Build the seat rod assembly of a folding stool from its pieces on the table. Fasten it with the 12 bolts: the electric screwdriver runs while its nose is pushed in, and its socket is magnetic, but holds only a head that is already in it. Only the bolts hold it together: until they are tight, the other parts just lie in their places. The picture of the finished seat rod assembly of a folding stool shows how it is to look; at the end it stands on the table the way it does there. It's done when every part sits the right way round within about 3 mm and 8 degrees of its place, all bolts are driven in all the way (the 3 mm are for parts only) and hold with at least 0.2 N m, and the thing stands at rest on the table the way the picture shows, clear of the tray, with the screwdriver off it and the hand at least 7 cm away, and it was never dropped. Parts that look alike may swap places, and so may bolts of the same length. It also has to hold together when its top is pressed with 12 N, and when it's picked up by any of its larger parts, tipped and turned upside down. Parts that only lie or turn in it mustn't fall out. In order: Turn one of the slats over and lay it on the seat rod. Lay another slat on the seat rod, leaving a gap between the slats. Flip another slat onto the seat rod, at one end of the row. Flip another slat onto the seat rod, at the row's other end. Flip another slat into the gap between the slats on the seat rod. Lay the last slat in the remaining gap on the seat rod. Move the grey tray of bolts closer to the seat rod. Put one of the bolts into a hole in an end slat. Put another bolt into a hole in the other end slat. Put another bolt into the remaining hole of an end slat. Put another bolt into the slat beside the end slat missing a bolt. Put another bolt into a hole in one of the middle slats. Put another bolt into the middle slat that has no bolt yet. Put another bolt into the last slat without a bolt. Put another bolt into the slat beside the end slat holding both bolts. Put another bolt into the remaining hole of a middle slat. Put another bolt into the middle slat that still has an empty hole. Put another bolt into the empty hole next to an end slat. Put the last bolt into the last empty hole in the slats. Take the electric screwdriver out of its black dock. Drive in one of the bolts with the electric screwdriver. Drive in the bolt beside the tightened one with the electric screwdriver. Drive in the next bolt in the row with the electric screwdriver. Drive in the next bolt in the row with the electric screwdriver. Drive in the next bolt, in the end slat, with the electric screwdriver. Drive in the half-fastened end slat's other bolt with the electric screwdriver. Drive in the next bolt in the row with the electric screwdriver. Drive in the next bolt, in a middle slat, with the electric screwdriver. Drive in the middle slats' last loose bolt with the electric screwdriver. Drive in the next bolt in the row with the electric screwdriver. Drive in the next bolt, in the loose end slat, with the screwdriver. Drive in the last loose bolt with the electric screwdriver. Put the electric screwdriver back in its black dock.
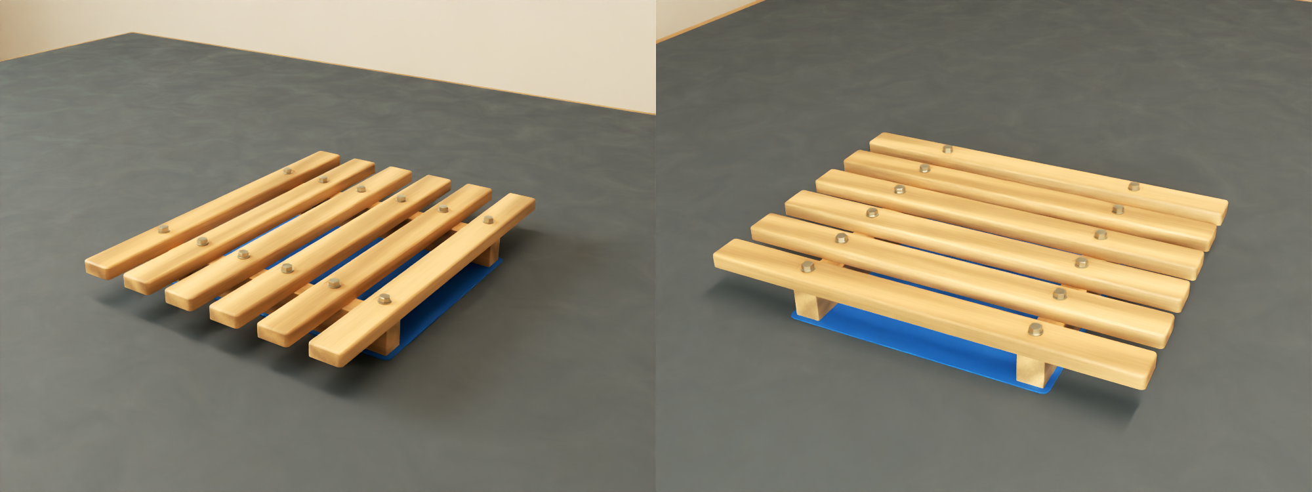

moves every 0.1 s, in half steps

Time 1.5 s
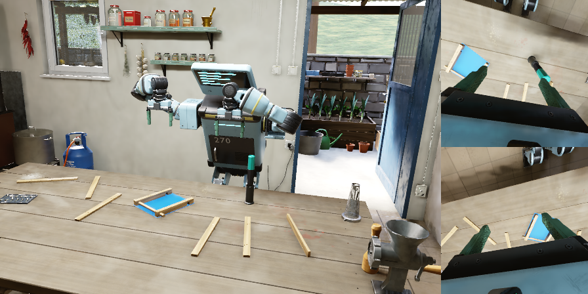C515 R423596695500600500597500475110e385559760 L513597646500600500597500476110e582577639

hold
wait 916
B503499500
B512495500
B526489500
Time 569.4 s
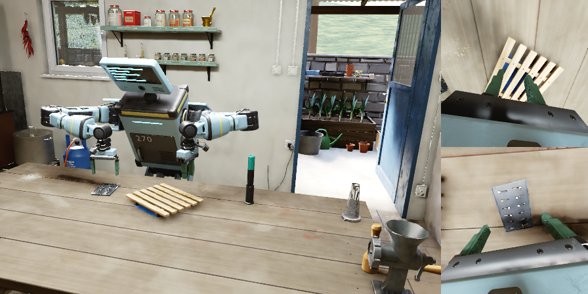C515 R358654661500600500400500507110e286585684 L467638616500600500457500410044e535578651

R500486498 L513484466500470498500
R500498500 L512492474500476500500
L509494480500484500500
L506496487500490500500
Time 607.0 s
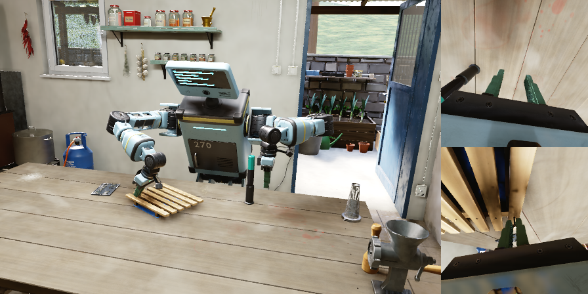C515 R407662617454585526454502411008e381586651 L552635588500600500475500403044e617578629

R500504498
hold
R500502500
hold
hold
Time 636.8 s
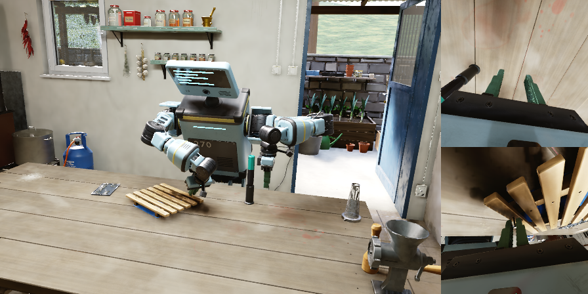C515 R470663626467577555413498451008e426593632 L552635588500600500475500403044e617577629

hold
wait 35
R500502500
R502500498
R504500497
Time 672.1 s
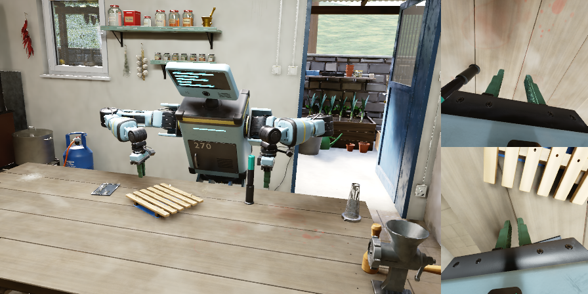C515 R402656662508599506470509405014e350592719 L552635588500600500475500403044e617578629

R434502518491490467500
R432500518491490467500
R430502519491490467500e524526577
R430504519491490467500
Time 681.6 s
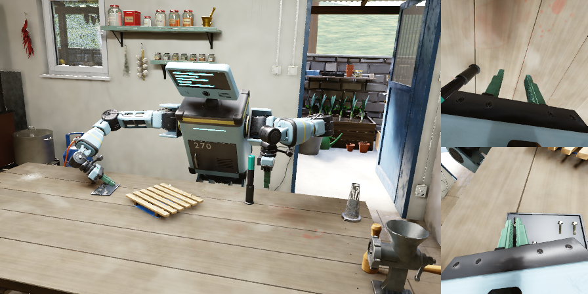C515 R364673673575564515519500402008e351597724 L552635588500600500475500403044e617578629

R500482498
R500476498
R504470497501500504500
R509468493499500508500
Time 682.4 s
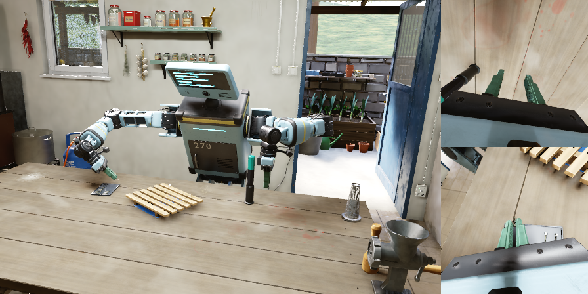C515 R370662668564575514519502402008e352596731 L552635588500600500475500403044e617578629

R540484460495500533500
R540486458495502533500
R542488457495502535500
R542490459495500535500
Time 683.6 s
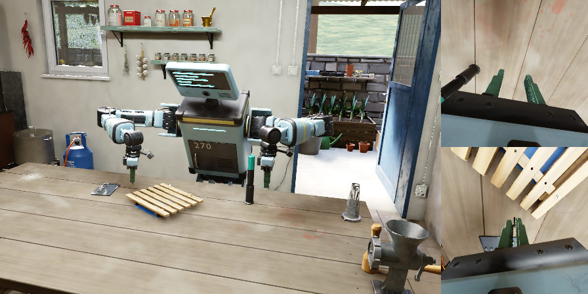C515 R398655640489599504515506401008e353587694 L552635588500600500475500403044e617578629

R542498457495500535500
R542500457495500535500
R542504459497500533500
R539506464497500531500e566488403
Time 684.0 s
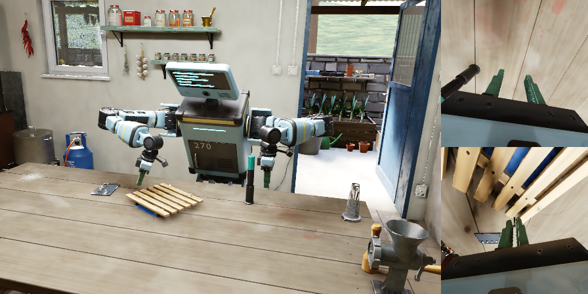C515 R408655630463593501513506401008e365584669 L552635588500600500475500403044e617578629

R532506471496500527500
R527506478497500521500
R520510485498500512500
R511512490499500508500
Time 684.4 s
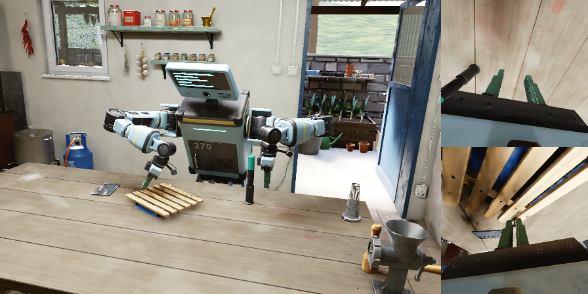C515 R414657625449586499512506401008e376584655 L552635588500600500475500403044e617579629

R503510495
R500508498
hold
hold
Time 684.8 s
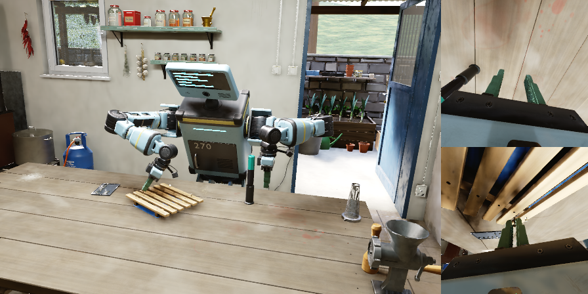C515 R414659624447585499512506401008e377585653 L552635588500600500475500403044e617579629

hold
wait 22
R500506500
R500510500
R500514500
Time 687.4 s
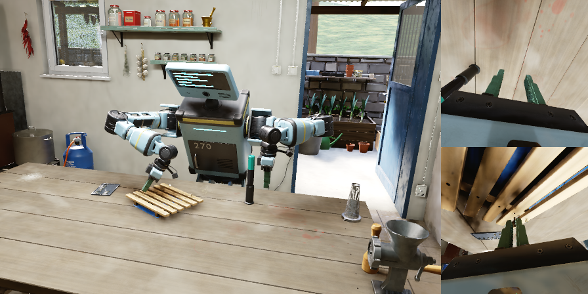C515 R414660624447585499512507401008e377586653 L552635588500600500475500403044e617579629

R500514500
R500512500
hold
R500504500
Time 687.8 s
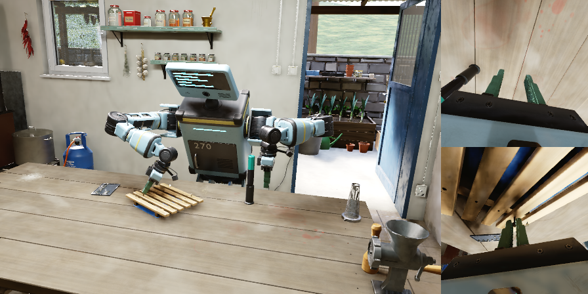C515 R414662624447585499512507401008e378587653 L552635588500600500475500403044e617579629

hold
R502502500
R502502500
R500502500
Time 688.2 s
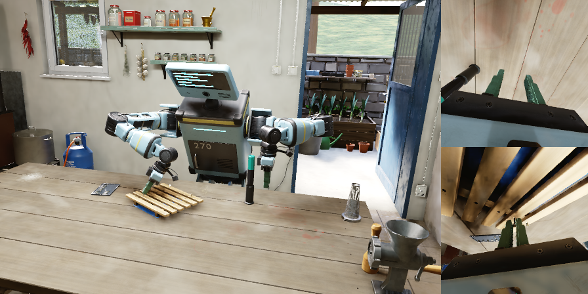C515 R415663624447585499512506401008e378587653 L552635588500600500475500403044e617579629

hold
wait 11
R500502500
R500506500
R500508500
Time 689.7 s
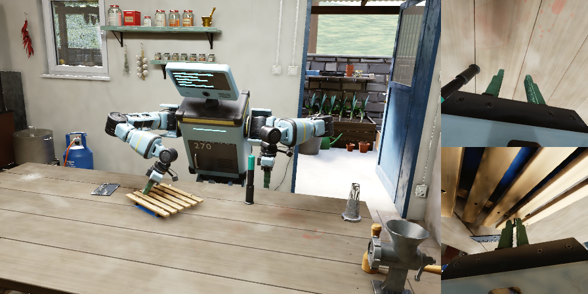C515 R415663624447585499512506401008e378588653 L552635588500600500475500403044e617579629

R500506500500500500515
R500502500500500500506
hold
hold
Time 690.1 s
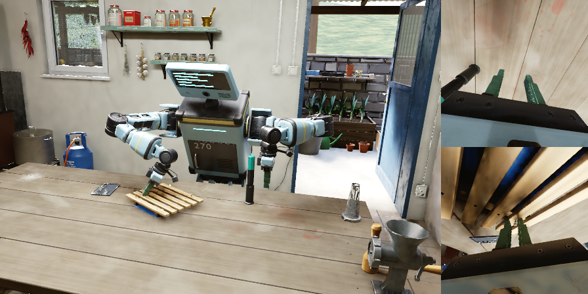C515 R415664624447585499512506401014e378588653 L552635588500600500475500403044e617579629

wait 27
R500498500
R500496500
R500490500
R500486502
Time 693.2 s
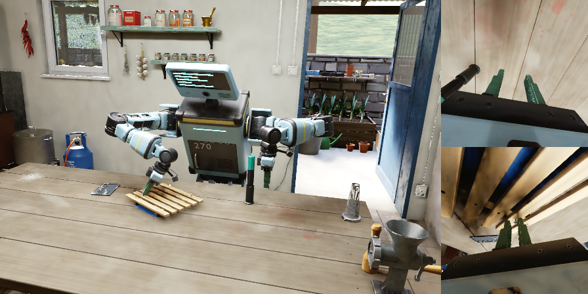C515 R415663624447585499512507401014e378587653 L552635588500600500475500403044e617579629

R498482502500500498500
R490480503499502494500
R479480509500504488500
R470484513499504480500
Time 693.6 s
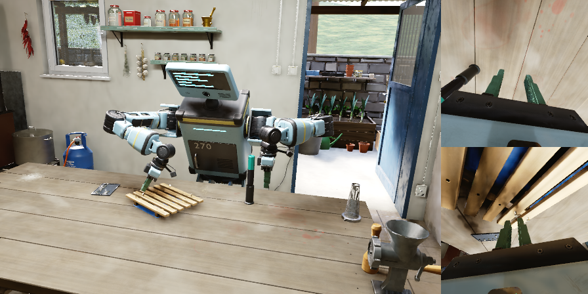C515 R412659625451587500511506401014e373585657 L552635588500600500475500403044e617579629

R458488516496506474500
R448490520498508470500
R440492521497508468500e435502609
R438498521497508466500
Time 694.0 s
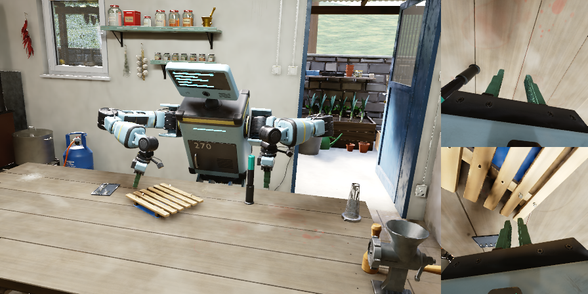C515 R401656630472596500506501400014e359585678 L552635588500600500475500403044e617578629

R438500521497510464500
R439502523497510464500
R439500523495508464500
R436502522497508466500
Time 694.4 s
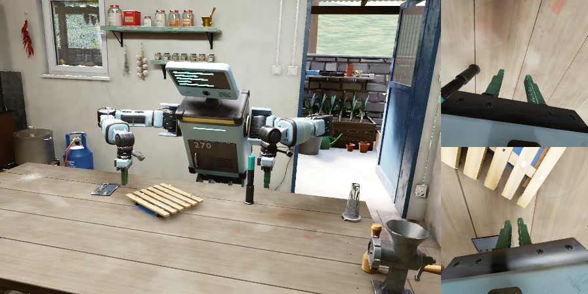C515 R387656635499600497500497400014e351589703 L552635588500600500475500403044e617578629

R436504522497508466500
R436502522497510464500
R439500523497510464500
R440502521497508464500
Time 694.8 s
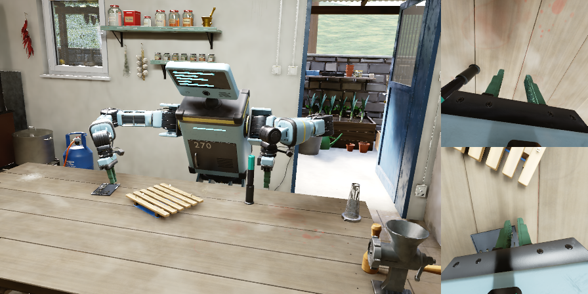C515 R373657640526596494491496400014e350592719 L552635588500600500475500403044e617578629

R440504519497508466500
R438508519497508466500
R438508517497508464500
R438508517497508464500
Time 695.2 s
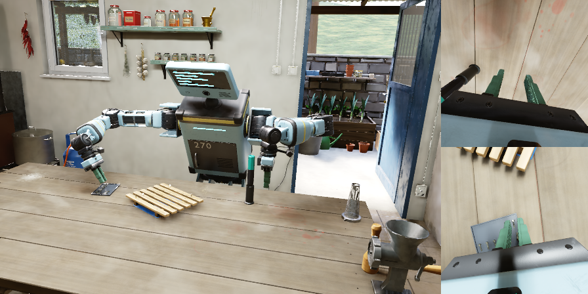C515 R360658644551585489484497401014e351594723 L552635588500600500475500403044e617578629

R440510519497508468500
R444512518498508470500
R452514515496508472500
R461518512497506478500
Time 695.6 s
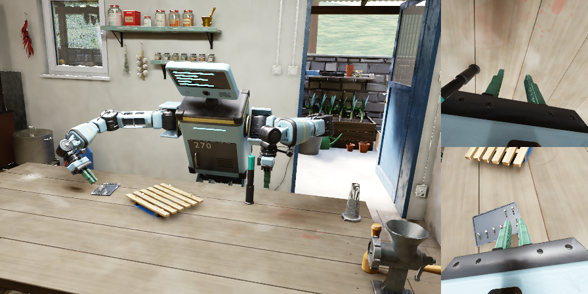C515 R347661648569571483478499403014e350596717 L552635588500600500475500403044e617578629

R473520510498504486500
R485518506501502492500
R492514503501500496500e501502480
R498512500500500498500
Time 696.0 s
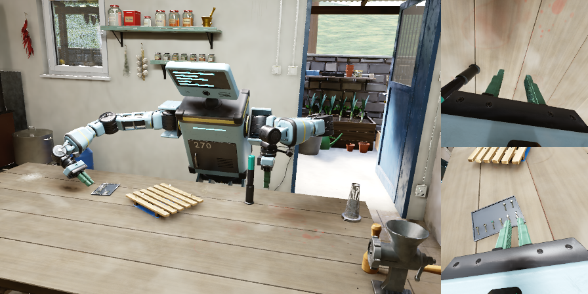C515 R343664650574565482476500403014e351598712 L552635588500600500475500403044e617578629

R500508500
hold
hold
hold
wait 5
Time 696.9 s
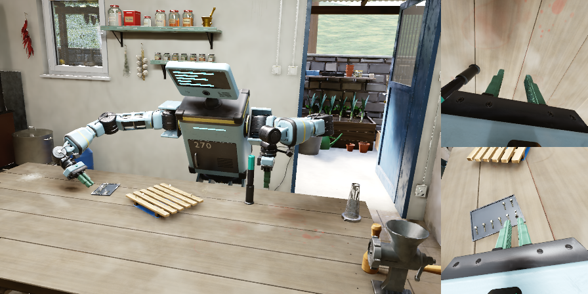C515 R343665650574564482476500403014e351598711 L552635588500600500475500403044e617578629

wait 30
R500502500500500500503
R508504497500502500500
R517508493500506500495
R525514490500508500500
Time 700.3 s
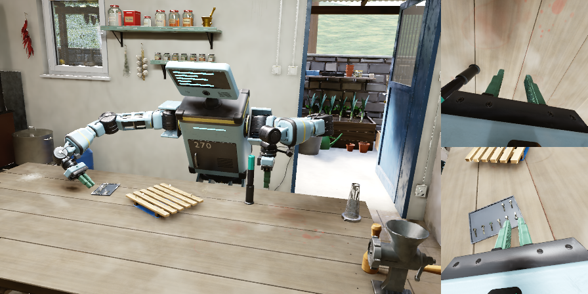C515 R345666649574564480474500403012e350598713 L552635588500600500475500403044e617578629

R530520487500510500500
R528522488500510500500
R519518491
R510514497
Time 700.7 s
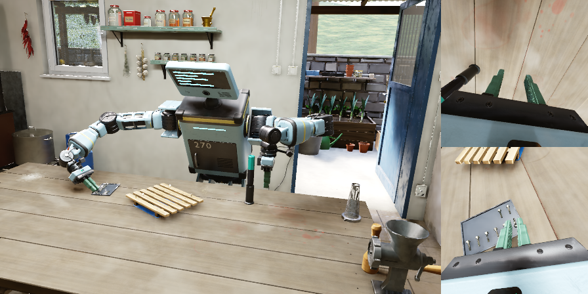C515 R351671646573564476468500405012e350599715 L552635588500600500475500403044e617578629

R504510501
R503504506
R503502506
R503504506
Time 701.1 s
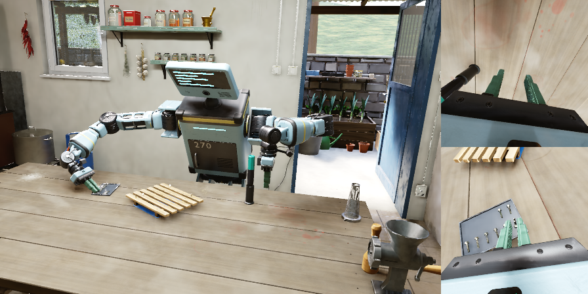C515 R352672647573564476468500405012e351599716 L552635588500600500475500403044e617578629

hold
R500502502
R500504502500500500488
hold
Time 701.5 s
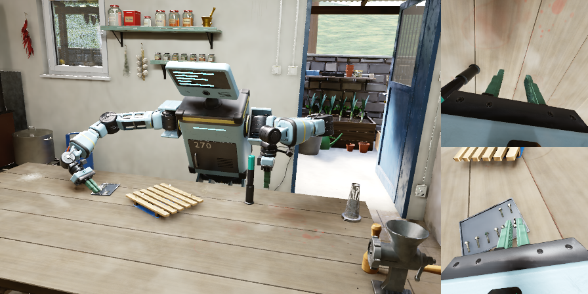C515 R352673648573564476468500405009e351599716 L552635588500600500475500403044e617578629

hold
hold
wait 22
R500500500
R500496500
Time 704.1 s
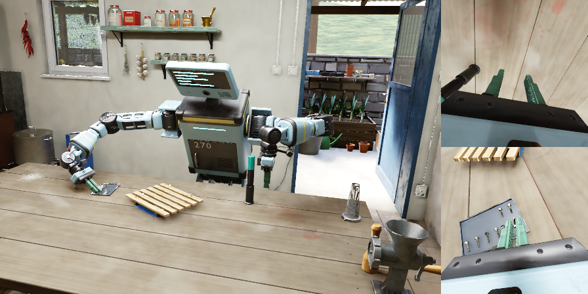C515 R352673648573564476468500405008e351599716 L552635588500600500475500403044e617578629

R498488500
R498480498
R502474498
R508470499503500504500
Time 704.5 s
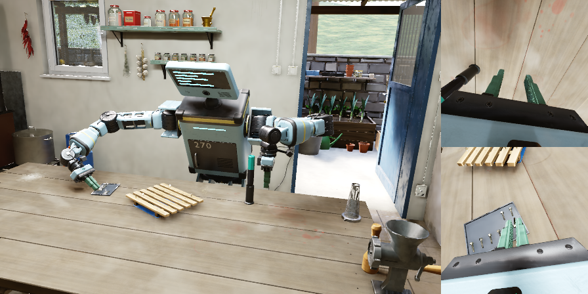C515 R352668648572565476468500405008e350598718 L552635588500600500475500403044e617578629

R516468498505500507500
R525470494506500513500
R535474491507502519500
R543478488510502525500
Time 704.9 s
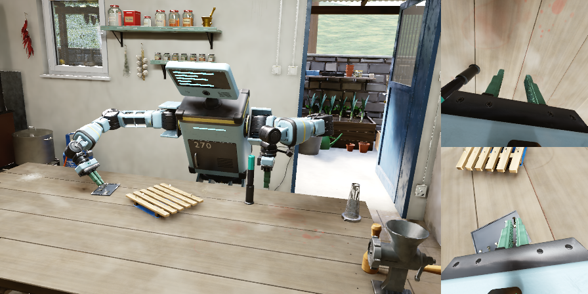C515 R358662646563574479467501406008e351595724 L552635588500600500475500403044e617578629

R551482486512500528500
R556486486515500530500
R558488485515502532500
R558490485513502532500
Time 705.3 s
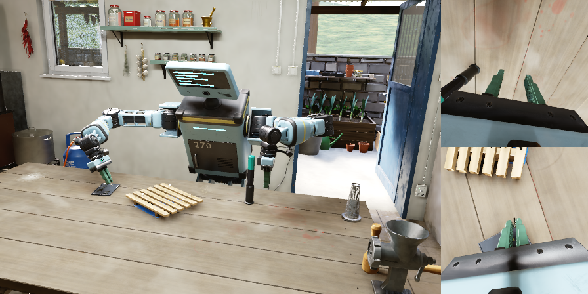C515 R371659643543589487466503406008e351594725 L552635588500600500475500403044e617578629

R558492485513500532500
R558492485515500532500
R560492485515502532500e497488440
R561494487515502532500 Le500504500
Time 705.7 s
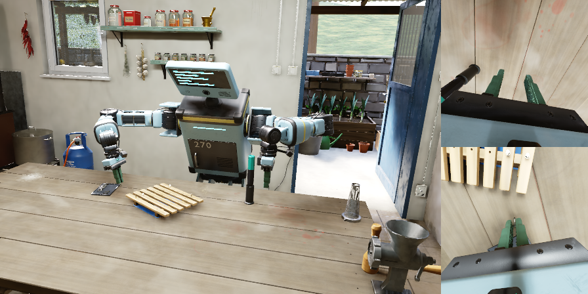C515 R384657639519598497464504407008e350592715 L552635588500600500475500403044e617577629

R561496489515502532500e504480417
R561496489515502532500 Le500506500
R560492485513500532500e521472394
R559498489515502532500 Le500506500
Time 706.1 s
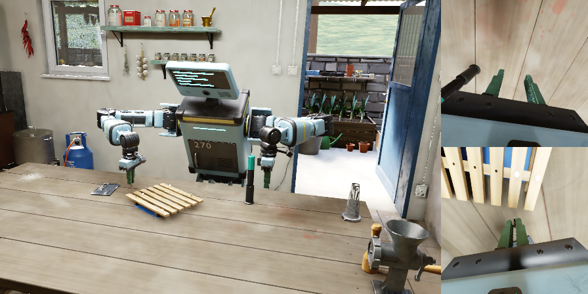C515 R398655636494600507462505407008e353589695 L552635588500600500475500403044e617578629

R558494485513502532500e543472384
R559502487515502532500 Le502508500
R560498483513500530500e565478383
R559508491515500530500 Le500508500
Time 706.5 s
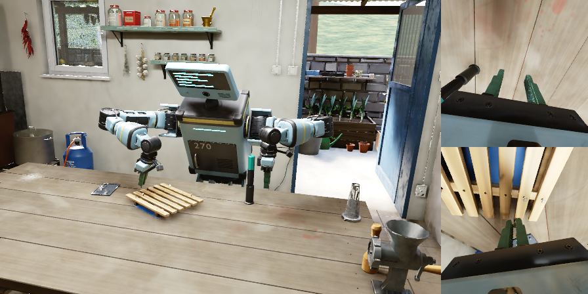C515 R411656633470594518460505408008e364585669 L552636588500600501476501403044e617579629

R553500488512502528500
R543508492511502523500
R532514495509500517500
R523512494504500512500
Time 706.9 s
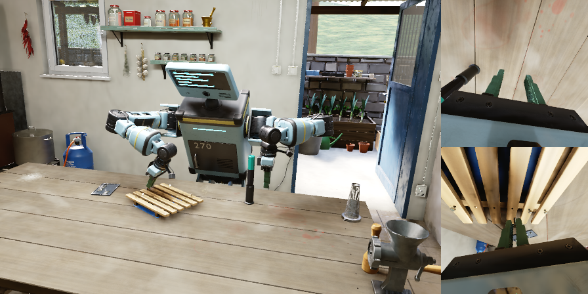C515 R420657631455586525459505409008e379584652 L552635588500600500475500403044e617578629

R516512498503500506500
R506510499
R500506500500500500500
hold
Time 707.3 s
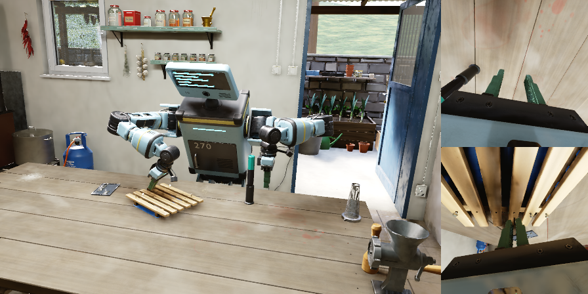C515 R421659631454585526458505409008e382586649 L552635588500600500475500403044e617578629

hold
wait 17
R500502500
R500510500
R500514500502498500500
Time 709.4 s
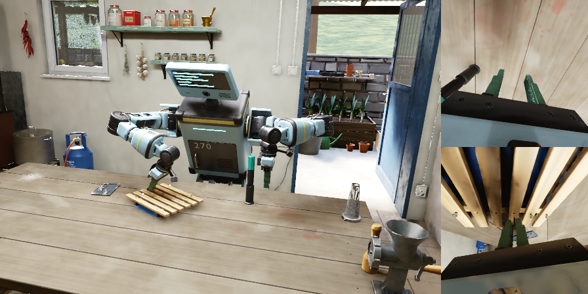C515 R421660631454585526458505409008e382586649 L552635588500600500475500403044e617578629

R502514500
R502512498500498500500
R500508498
R498504500
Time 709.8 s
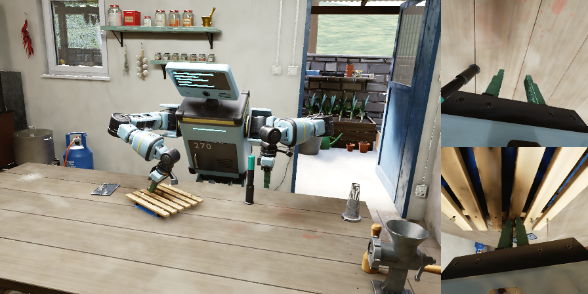C515 R421663631454585526460506409008e383588649 L552635588500600500475500403044e617578629

R500504500
R500504500
hold
hold
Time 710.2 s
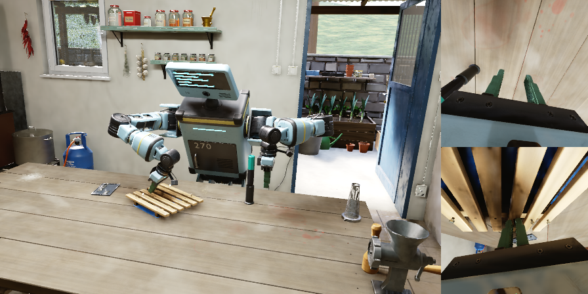C515 R421663631454585526460506409008e383588649 L552635588500600500475500403044e617578629

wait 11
R500504500
R500506500
R500506500500500500514
R500504500500500500506
